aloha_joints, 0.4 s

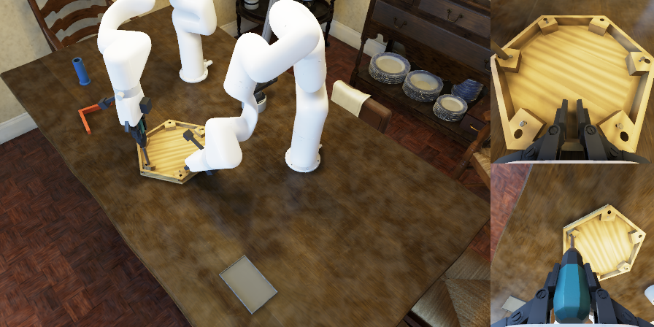R joints 27 17 12 99 -4 64 94, 501 9 210, 1 1 -100, -80 -59 -1, 33. L joints 43 10 -23 151 97 46 -152, 379 98 37, 7 -73 -68, -100 -9 0, 12. Camera 828 887 1084, -42 -48 -77, -75 66 0
[0.758, 0.176, -0.410, 2.631, 1.689, 0.797, -2.657, 0.14, 0.473, 0.298, 0.208, 1.725, -0.066, 1.113, 1.635, 0.38]

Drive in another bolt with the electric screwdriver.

[0.758, 0.176, -0.410, 2.631, 1.688, 0.797, -2.656, 0.14, 0.472, 0.305, 0.207, 1.731, -0.067, 1.107, 1.634, 0.23]
